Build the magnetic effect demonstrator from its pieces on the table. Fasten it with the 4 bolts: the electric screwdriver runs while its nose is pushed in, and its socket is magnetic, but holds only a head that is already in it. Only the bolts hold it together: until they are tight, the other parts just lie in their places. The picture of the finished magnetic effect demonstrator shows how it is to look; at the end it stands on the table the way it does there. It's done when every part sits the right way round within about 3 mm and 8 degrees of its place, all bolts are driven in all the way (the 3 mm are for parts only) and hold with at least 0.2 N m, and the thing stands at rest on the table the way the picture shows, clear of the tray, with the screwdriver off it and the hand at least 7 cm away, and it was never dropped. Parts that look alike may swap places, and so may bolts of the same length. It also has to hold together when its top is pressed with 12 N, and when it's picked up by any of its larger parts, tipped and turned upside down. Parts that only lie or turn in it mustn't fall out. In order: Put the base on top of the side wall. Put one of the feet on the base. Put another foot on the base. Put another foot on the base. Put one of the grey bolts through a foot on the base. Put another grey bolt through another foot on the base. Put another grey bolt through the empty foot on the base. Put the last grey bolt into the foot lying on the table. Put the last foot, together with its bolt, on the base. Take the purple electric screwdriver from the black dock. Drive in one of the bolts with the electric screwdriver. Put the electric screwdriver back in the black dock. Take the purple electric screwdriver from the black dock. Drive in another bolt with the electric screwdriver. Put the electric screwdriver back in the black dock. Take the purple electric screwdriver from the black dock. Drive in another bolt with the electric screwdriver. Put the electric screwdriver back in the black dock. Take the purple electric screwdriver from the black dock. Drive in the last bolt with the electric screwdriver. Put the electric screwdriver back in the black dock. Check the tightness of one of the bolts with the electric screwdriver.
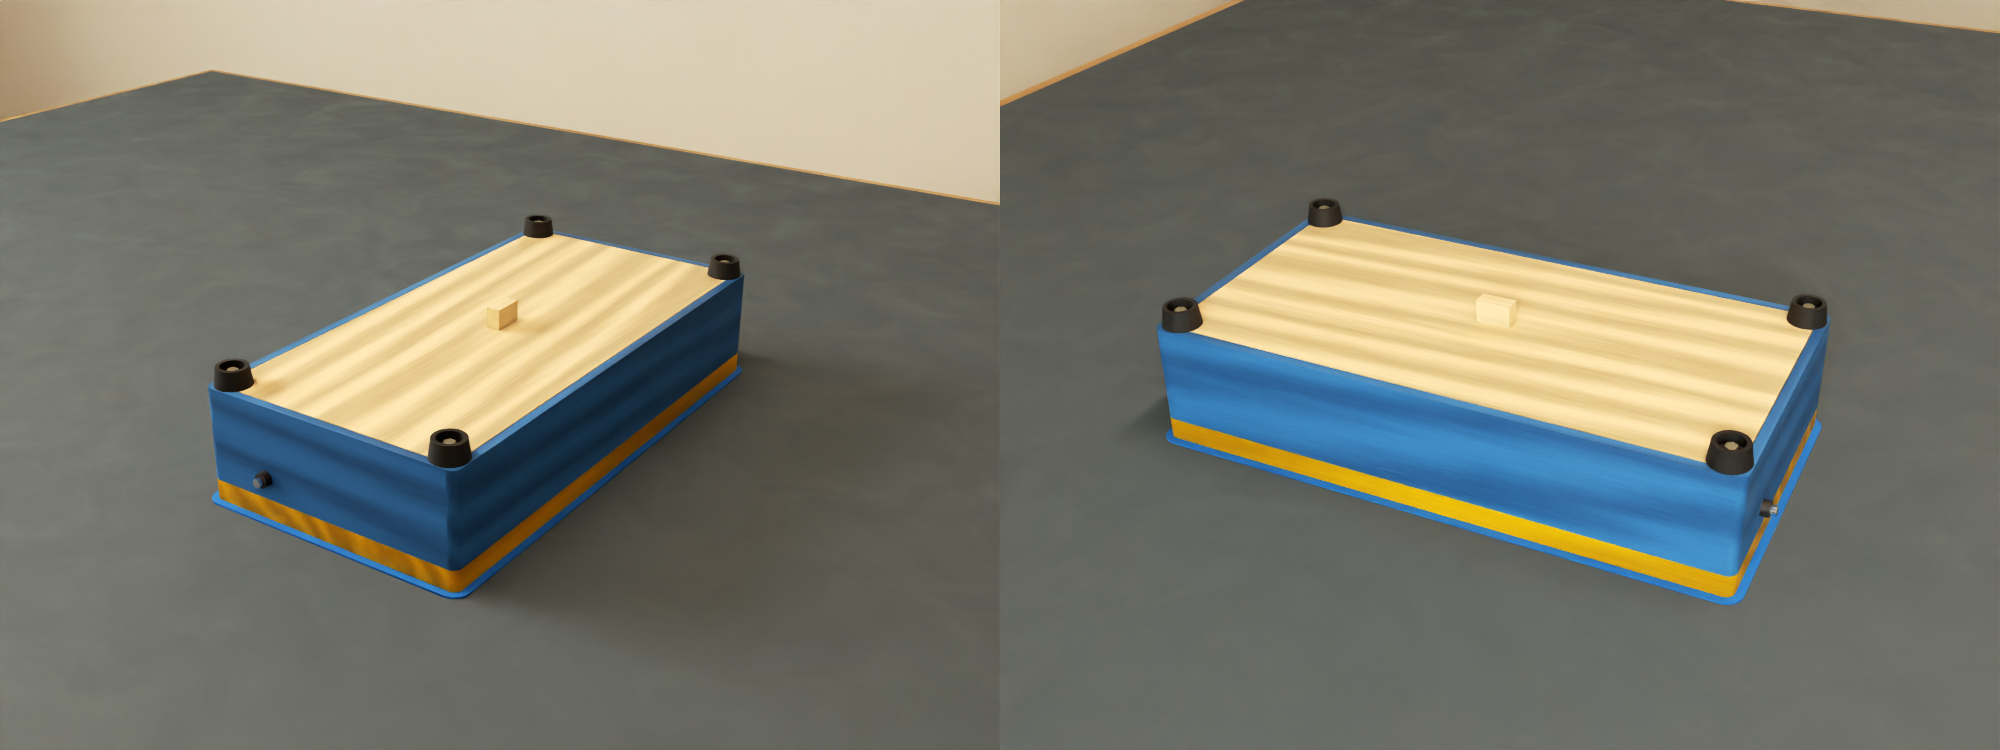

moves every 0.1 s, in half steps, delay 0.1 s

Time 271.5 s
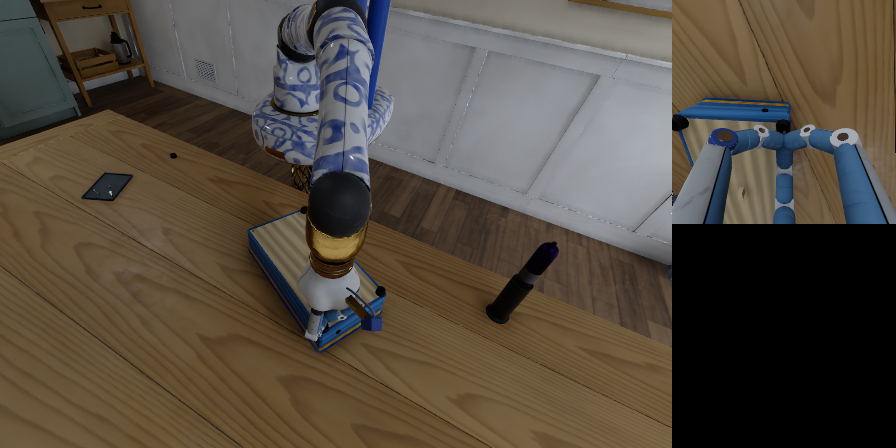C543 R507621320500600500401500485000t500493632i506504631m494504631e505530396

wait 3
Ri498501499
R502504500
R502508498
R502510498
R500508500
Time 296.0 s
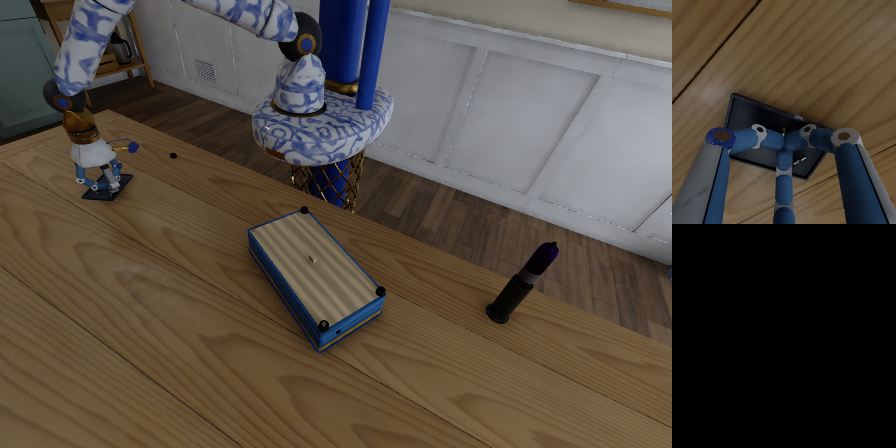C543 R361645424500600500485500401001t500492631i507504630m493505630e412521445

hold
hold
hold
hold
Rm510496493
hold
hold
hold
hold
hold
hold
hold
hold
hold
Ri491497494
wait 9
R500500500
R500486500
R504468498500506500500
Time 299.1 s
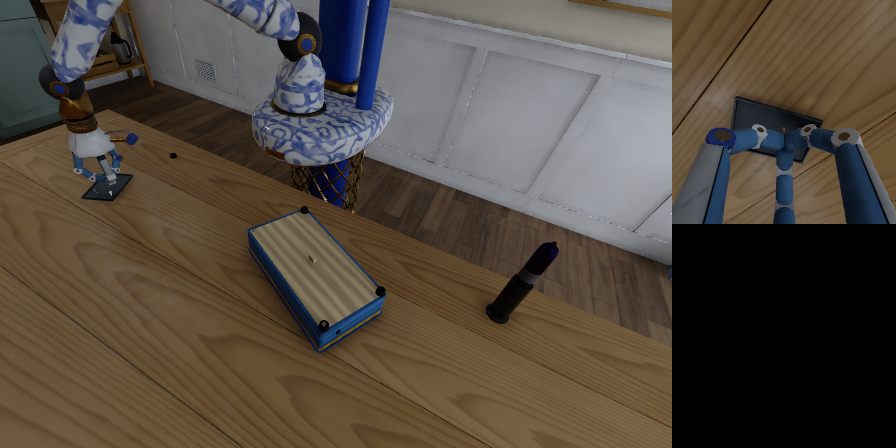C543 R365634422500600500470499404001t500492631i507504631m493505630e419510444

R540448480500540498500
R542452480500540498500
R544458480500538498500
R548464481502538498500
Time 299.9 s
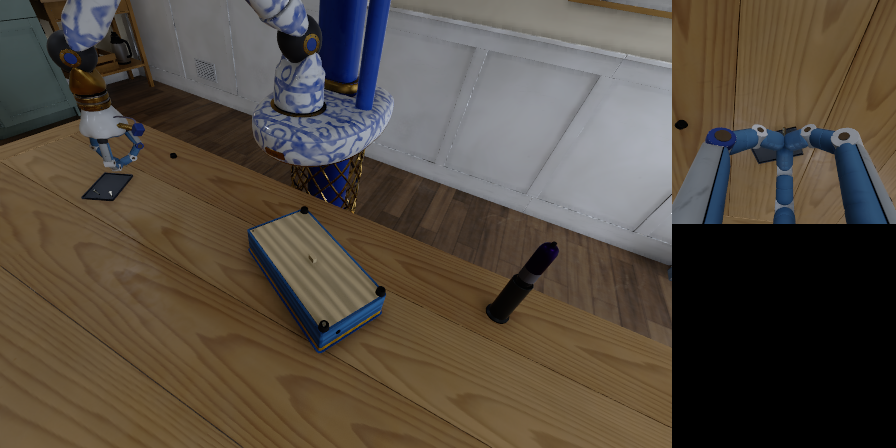C543 R385617414499600500423499436001t500492631i507504631m493505630e438494436

R559496474500538496500
R559498476500538496500
R557498478503538494500
R548500481503536490500
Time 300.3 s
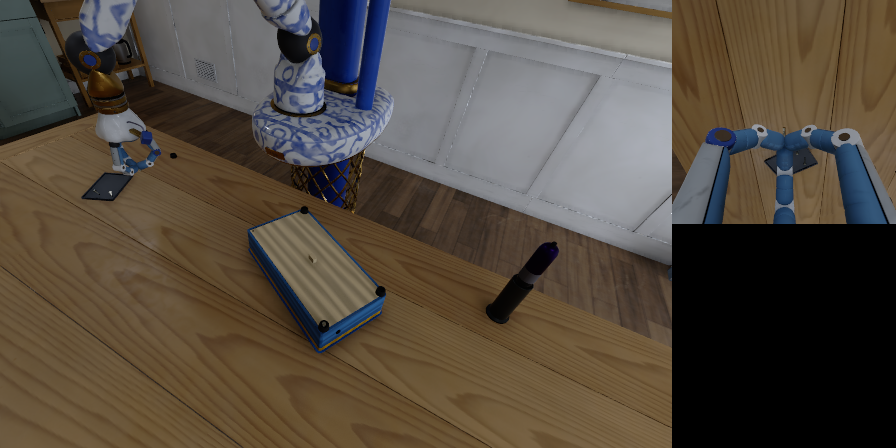C543 R398616408501600500408501461001t500492631i506505631m493505630e445492432

R536502486503528488500
R525500489503522490500
R523498488503518492500
R521500490503518492500
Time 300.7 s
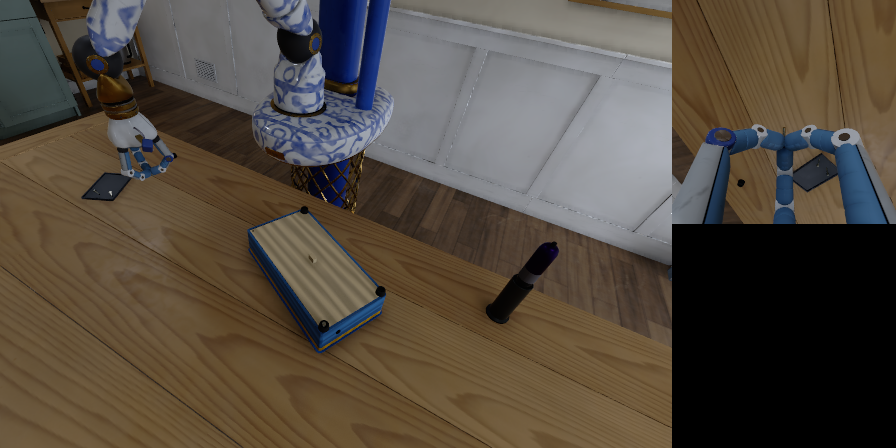C543 R405616405508600502402508480001t500492631i506505631m493505630e447492430

R519500490503518490500
R517500490503518490500
R517500490505516490500
R519500492505516490500
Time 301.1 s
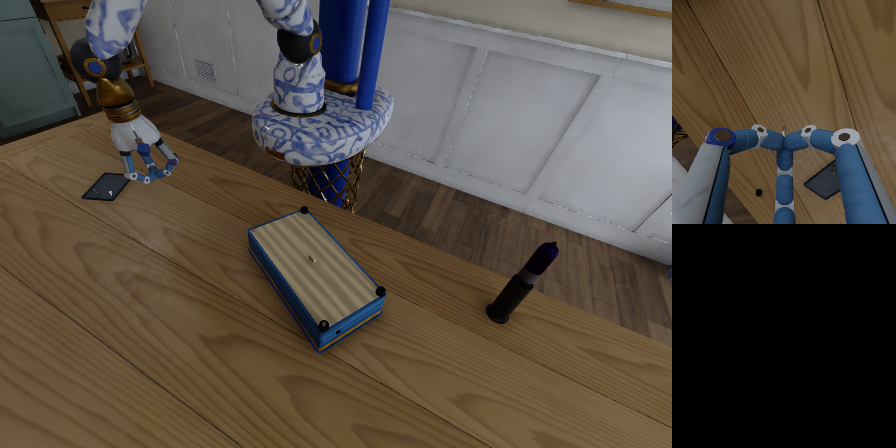C543 R410616403515599503401515493001t500492631i506505631m493505630e448494428

R519500492505518490500
R517498492505518490500
R517500494505516488500
R517500494505516488500
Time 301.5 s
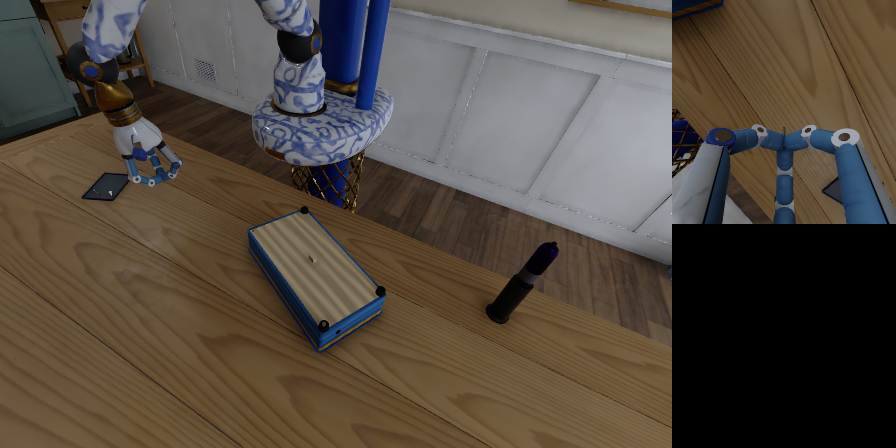C543 R414616401522597504403522507001t500492631i506505631m493505630e447495426

R515500493507516489500
R515498493507516491500
R515500493507516491500i491495492
R515500493507516489500
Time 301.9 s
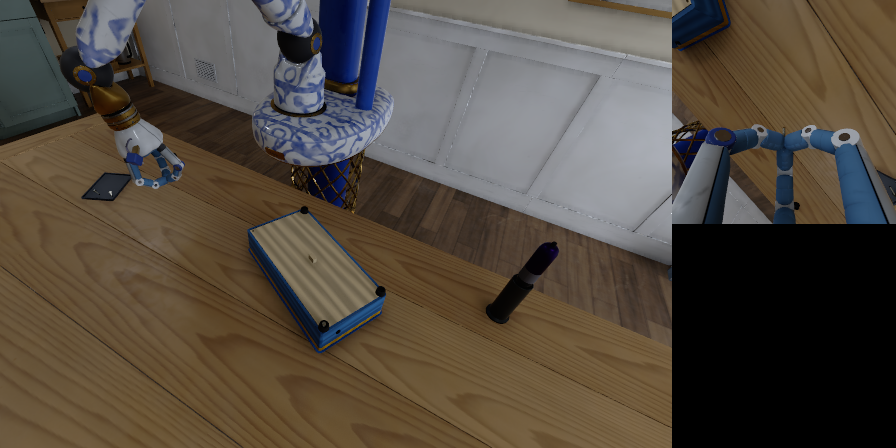C543 R418616400530595506406528520001t500492631i506505631m493505630e447497424

R515502493507516489500
R515500493507516491500
R515500493509516491500
R515500495511518489500
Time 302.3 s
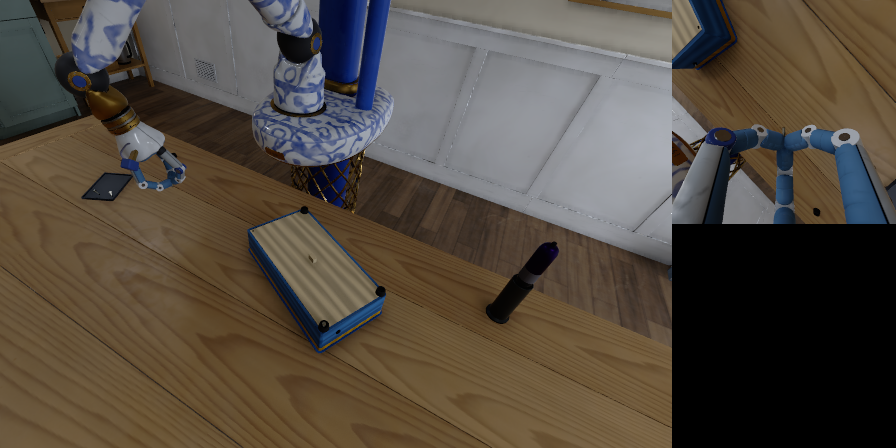C543 R421616398537592507411533532001t500492631i506505631m493505630e446500422

R519502492514522485500
R525500489516528484500
R528502487518530484500
R528502487520530484500
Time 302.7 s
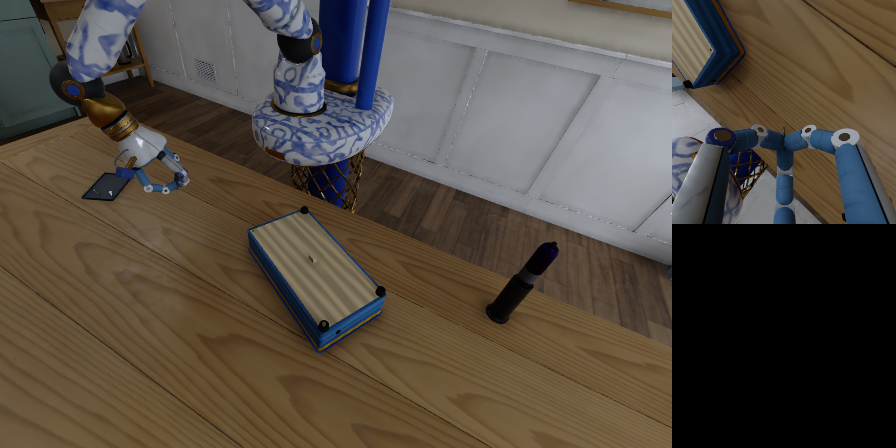C543 R426616396548587509423538551001t500492631i506505631m493505630e445504419

R530502487522528482500
R530502485522528484500m509495493
R528502485522528486500
R530502487522528486500
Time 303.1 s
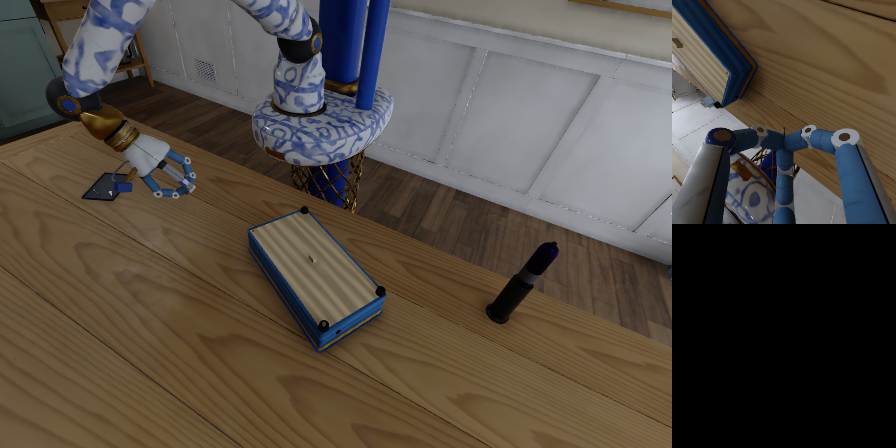C543 R432616393560579511440536572001t500492631i506505631m493505630e444509415

R530500487522528486500
R531502487522528486500
R530500487522526486500i491494492
R530500487522524486500t500505497
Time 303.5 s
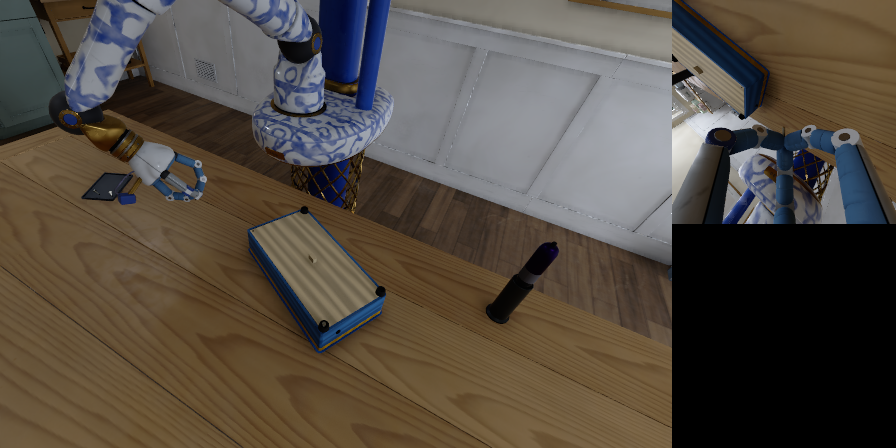C543 R439616390570571510459528587001t500492631i506505631m493505630e443513413

R530500487521524488500
R531500487521526488500
R531500489521526488500
R529502489521524488500
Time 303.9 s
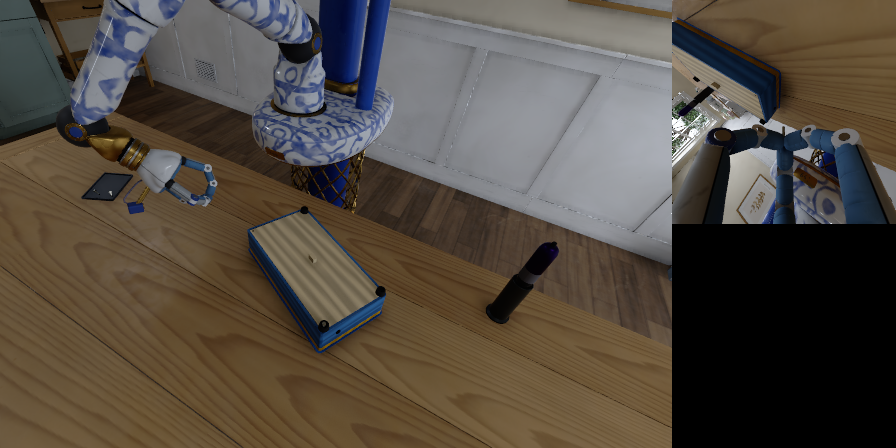C543 R446616387577563507478516596001t500492631i507505631m493505630e444516411

R529500489522524486500
R530498487522522486500
R528498487522522486500
R528500487522522486500
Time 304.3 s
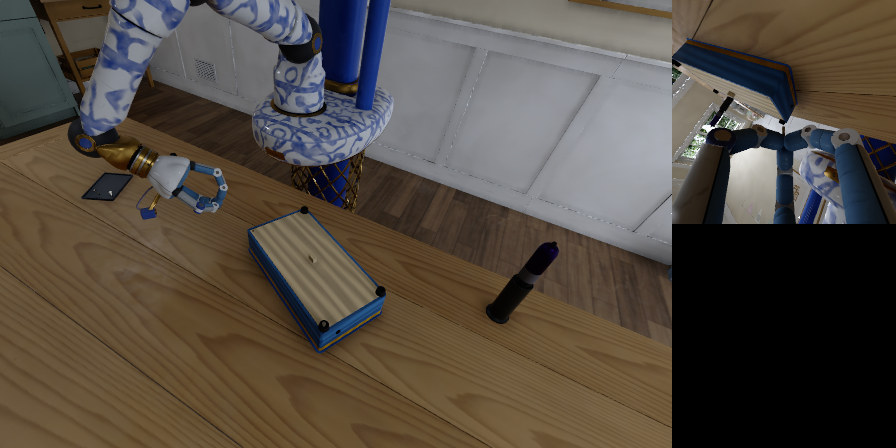C543 R452615384584554503496501600000t500492631i507505631m494505630e444519409

R529502489522522486500
R529502489522522486500
R530502487522522484500
R530502487522520484500m508495494
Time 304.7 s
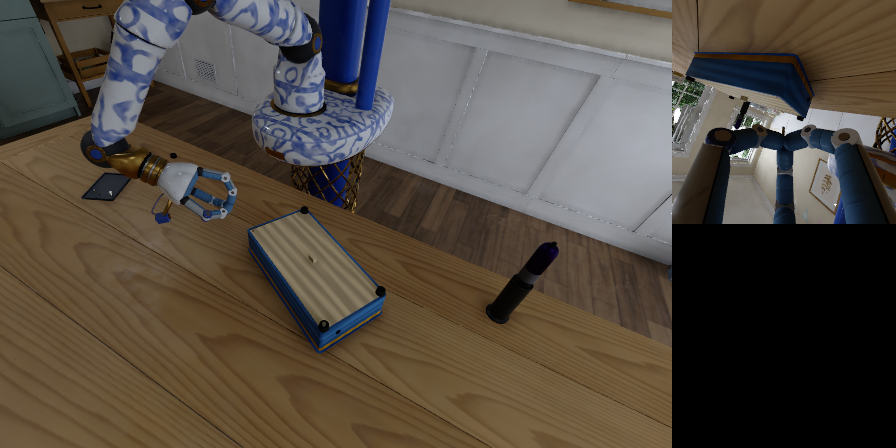C543 R459616381589545497511484598000t500492631i507504631m494505630e443522408

R530504487522520482500e505520488
R530504487522518482500
R529508489522518482500
R527512491520518480500
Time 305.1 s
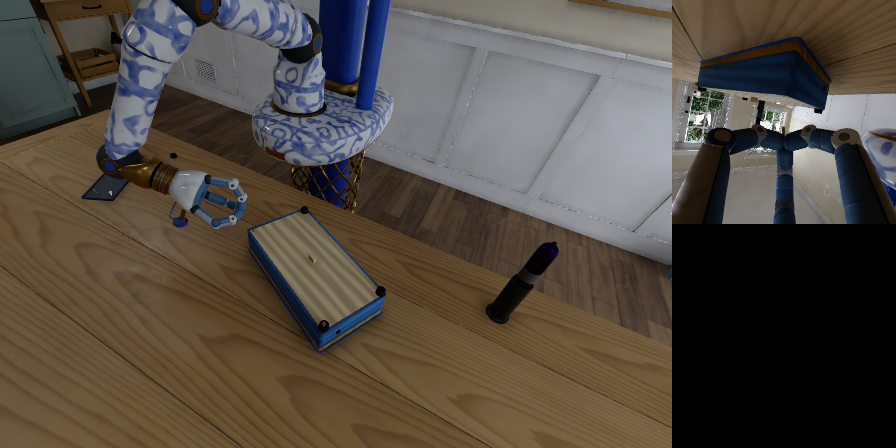C543 R465616378593535491521466592000t500491631i507504631m494505630e444527405

R523518492518516482500
R519522494516512484500
R512524497511506491500
R504522498
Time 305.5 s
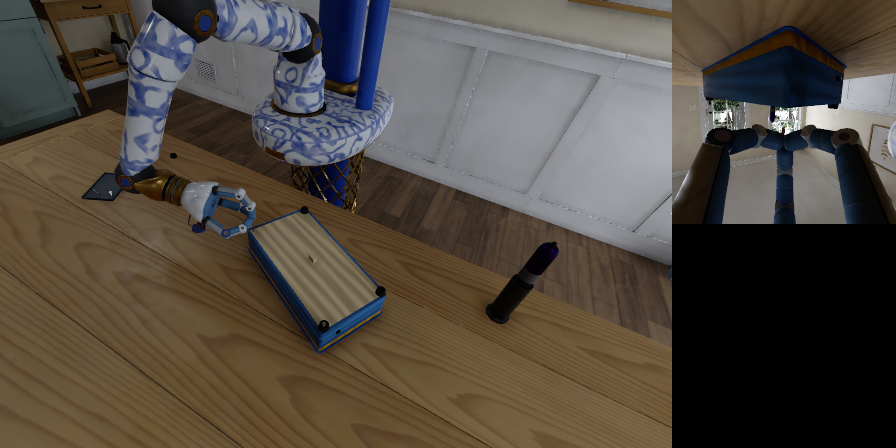C543 R470620376596524485525452584000t500491631i507504631m494505630e442534404

R500512500500502500500t500505496
hold
hold
hold
